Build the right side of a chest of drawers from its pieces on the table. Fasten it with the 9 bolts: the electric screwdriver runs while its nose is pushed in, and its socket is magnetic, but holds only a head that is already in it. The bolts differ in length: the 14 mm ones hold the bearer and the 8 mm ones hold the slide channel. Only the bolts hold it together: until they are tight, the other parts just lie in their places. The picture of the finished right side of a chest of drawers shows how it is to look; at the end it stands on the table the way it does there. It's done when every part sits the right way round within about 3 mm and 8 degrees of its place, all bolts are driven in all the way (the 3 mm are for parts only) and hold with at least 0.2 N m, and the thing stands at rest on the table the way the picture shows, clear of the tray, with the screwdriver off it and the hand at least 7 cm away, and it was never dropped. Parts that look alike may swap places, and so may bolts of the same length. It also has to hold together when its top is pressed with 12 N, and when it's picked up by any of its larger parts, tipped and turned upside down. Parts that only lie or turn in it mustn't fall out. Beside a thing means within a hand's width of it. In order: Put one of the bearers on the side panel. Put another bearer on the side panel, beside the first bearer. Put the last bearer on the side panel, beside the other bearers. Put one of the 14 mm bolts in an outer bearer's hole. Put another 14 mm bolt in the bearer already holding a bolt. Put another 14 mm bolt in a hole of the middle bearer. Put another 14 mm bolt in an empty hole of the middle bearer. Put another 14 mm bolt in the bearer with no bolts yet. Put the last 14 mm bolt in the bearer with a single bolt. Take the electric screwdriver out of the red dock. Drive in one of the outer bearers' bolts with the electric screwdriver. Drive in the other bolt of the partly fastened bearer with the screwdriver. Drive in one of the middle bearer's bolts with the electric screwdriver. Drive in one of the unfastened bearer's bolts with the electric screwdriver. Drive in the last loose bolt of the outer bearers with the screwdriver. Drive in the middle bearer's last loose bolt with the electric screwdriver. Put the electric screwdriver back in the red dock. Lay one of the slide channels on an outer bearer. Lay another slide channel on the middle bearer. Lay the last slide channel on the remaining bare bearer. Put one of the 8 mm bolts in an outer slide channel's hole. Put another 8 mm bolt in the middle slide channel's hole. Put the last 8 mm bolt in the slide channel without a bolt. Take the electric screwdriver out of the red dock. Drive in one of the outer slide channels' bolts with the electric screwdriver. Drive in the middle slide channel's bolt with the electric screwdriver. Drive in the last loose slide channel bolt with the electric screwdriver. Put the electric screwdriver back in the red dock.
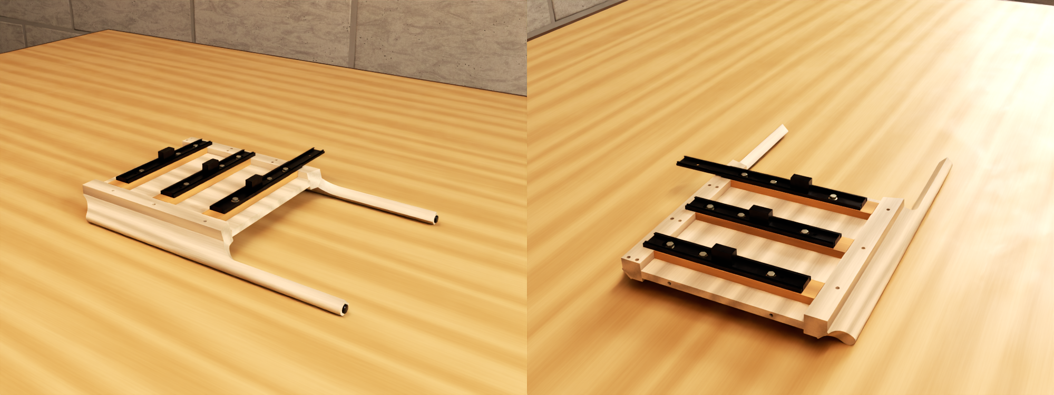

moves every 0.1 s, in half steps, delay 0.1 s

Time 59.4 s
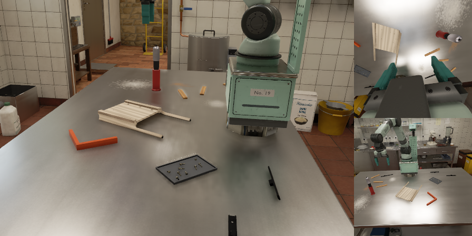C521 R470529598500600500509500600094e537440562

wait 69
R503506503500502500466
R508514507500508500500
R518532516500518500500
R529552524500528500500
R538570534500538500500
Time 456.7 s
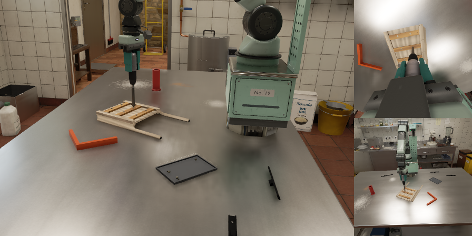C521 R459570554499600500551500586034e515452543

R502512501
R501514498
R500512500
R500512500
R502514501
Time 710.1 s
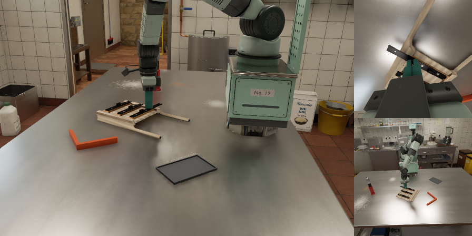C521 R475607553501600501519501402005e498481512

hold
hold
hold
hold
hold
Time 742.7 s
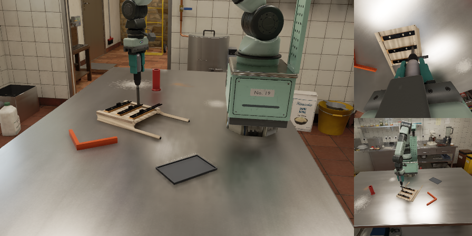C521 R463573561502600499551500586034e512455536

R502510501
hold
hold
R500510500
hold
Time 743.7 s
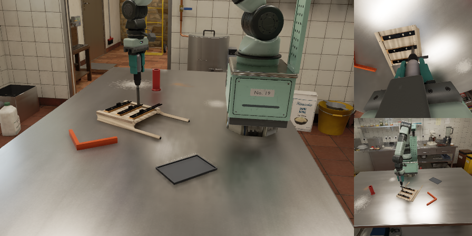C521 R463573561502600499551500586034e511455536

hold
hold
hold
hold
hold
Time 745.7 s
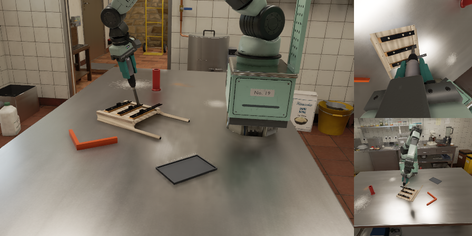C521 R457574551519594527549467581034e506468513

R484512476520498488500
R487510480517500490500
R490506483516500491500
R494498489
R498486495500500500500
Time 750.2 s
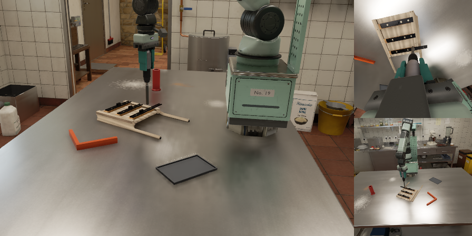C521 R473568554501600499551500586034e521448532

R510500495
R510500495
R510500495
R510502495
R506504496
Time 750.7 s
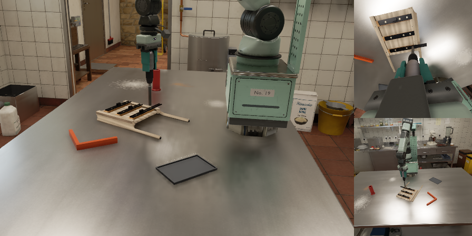C521 R476569553501600499551500586034e522447532

R503506497
R501508498
R500508500
R500508500
R502506501
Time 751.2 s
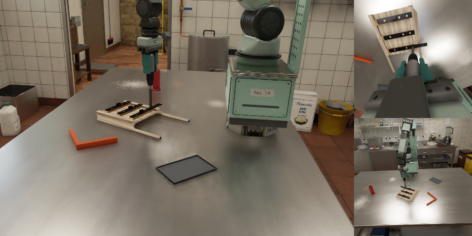C521 R476571553501600500551500586034e521447532

R502508501
R503510499
R501512498
R501512498
R501512498
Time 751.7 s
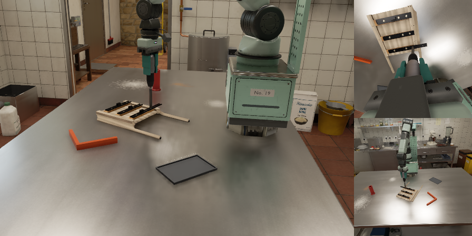C521 R477572553501600500551499586034e520448532

hold
R503514499
hold
hold
R501516498
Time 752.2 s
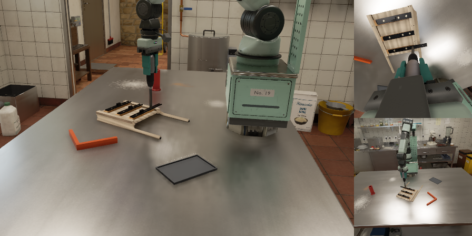C521 R477572553501600500551500586034e520448532

hold
R500498500500500500500
R503498499
hold
hold
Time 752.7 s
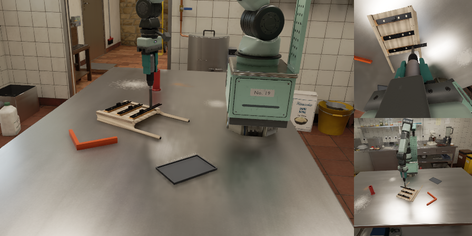C521 R477571553501600500551499586034e521448532

R500504500
hold
hold
hold
R503504499
R503506499
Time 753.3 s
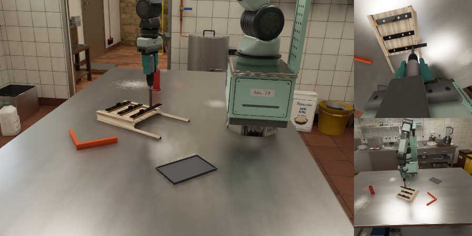C521 R477572553501600500551499586034e520448532

R503508499
R503510499
R503510499
R501510498498500499500
R501510498
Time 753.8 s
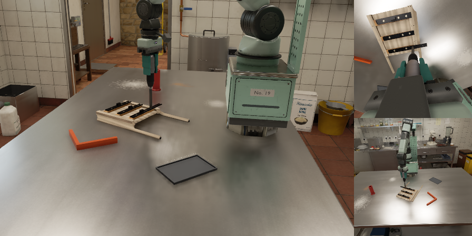C521 R477572553501600500552499586034e520448532

R501512498
hold
R503514497
hold
hold
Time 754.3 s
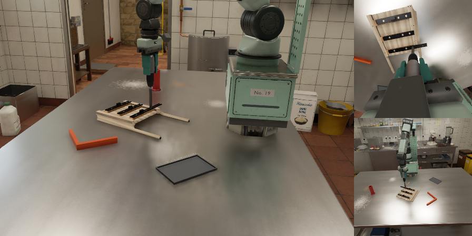C521 R477572553501600500552499586034e520448532

hold
hold
R503516499
hold
hold
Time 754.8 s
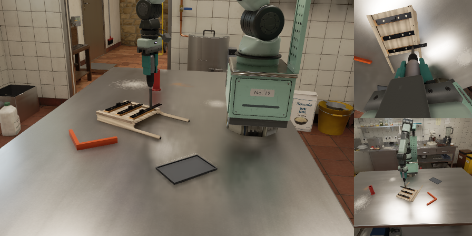C521 R477572553501600500552499586034e520448532

hold
hold
hold
hold
hold
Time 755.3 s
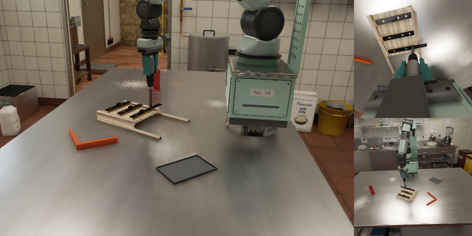C521 R477572553501600500552499586034e520448532

hold
R501516496
hold
hold
hold
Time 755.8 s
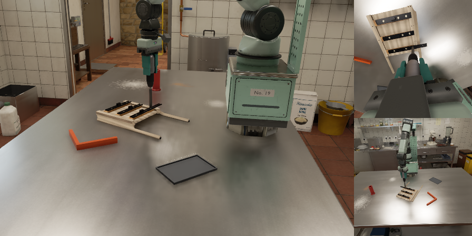C521 R476572553501600500552499586034e520448532

hold
R503518499
hold
hold
R501518496
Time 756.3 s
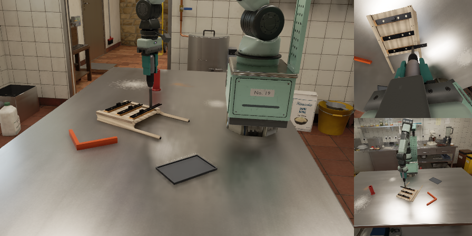C521 R476572553501600500552500586034e520448532

hold
R501520496
hold
R500498500500500500500
R501498498
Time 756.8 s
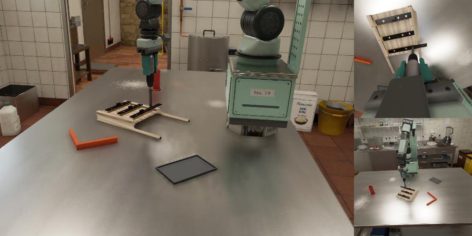C521 R476572553502600500552499586034e520448532

hold
hold
hold
hold
hold
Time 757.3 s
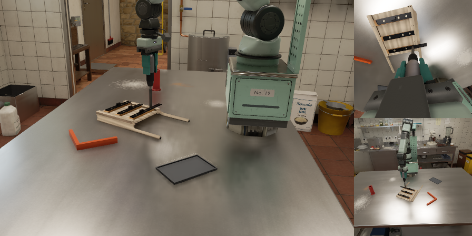C521 R476572553502600500552499586034e520448532

hold
R503504499
R503506499497500501500
hold
R502508501500500500500
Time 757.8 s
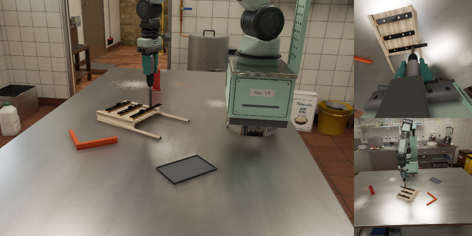C521 R477572553501600499552500586034e520448532

hold
R500508500
R502510501
hold
hold
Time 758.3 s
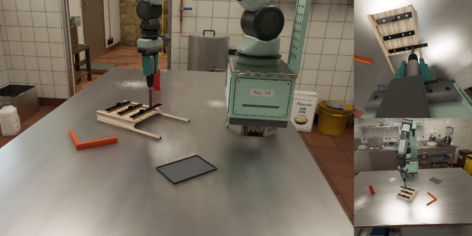C521 R477573553501600499552500586034e520448533

R501510498
R503510499
hold
hold
R503512499
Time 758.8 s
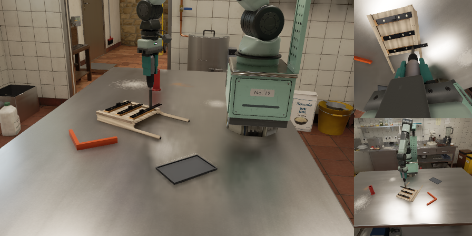C521 R477573553500600499552500586034e520448533

hold
hold
hold
R502512501
hold
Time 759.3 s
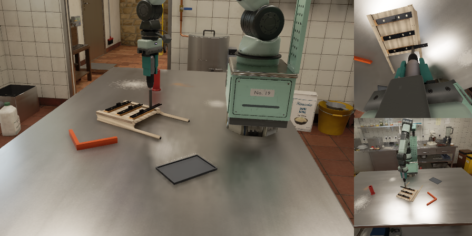C521 R477573553501600499552500586034e520448532

hold
hold
hold
hold
hold
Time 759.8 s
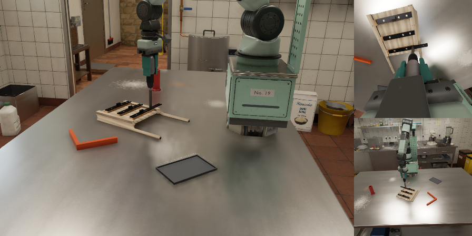C521 R477573553501600499552500586034e520448533

hold
hold
hold
hold
hold
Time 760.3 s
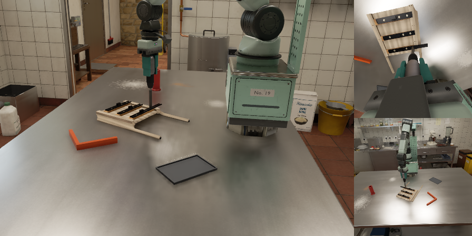C521 R477573553500600499550500586034e520448533

R502510501
hold
hold
R502512501
hold
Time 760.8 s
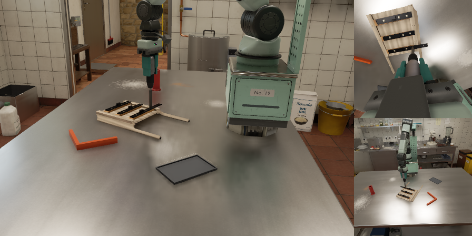C521 R477573553501600499552500586034e519448533

hold
hold
hold
hold
hold
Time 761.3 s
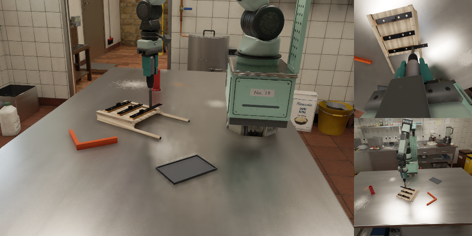C521 R477573553501600499552500586034e519449533

hold
hold
hold
hold
R502514501
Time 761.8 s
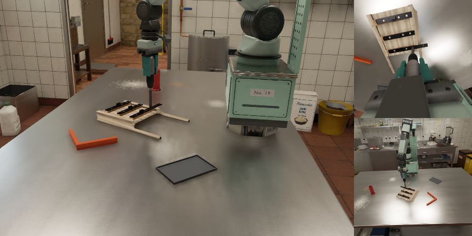C521 R477573553501600499552500586034e519449533

hold
hold
hold
hold
hold
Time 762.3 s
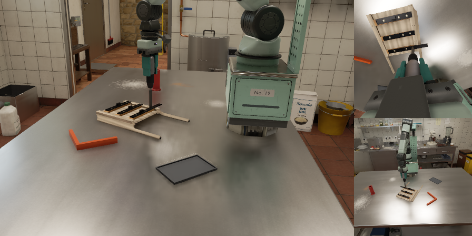C521 R477573553501600499551500586034e519449533

hold
hold
hold
hold
hold
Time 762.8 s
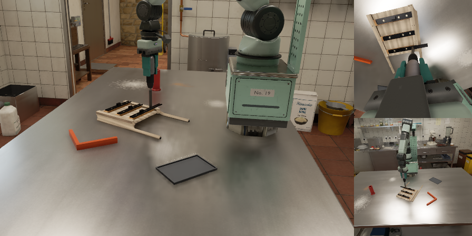C521 R476573553501600499552500586034e519449533

hold
hold
hold
hold
hold
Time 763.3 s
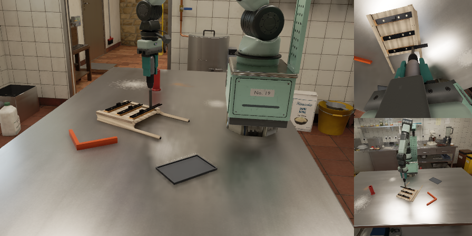C521 R476573553501600499552500586034e519449533

hold
hold
hold
hold
hold
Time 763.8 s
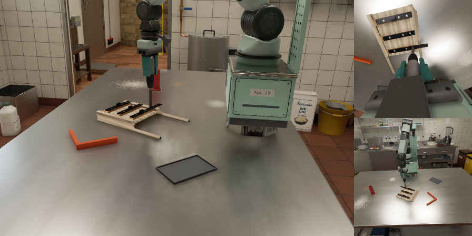C521 R476573553501600499552500586034e519449533

hold
hold
hold
hold
hold
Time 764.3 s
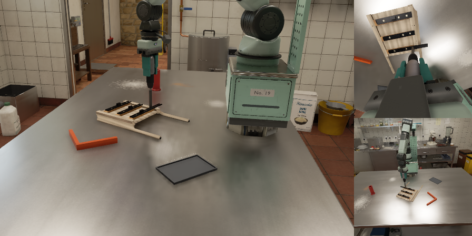C521 R476573553501600499552500586034e519449533

hold
hold
hold
hold
hold
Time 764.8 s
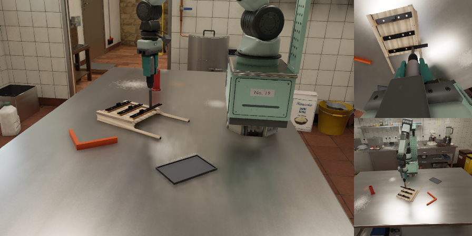C521 R476573553501600499551500586034e519449533

hold
hold
hold
hold
hold
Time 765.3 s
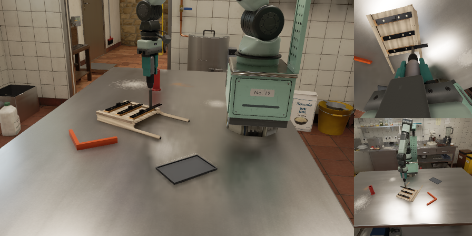C521 R476573553501600499552500586034e519449533

hold
hold
hold
hold
hold
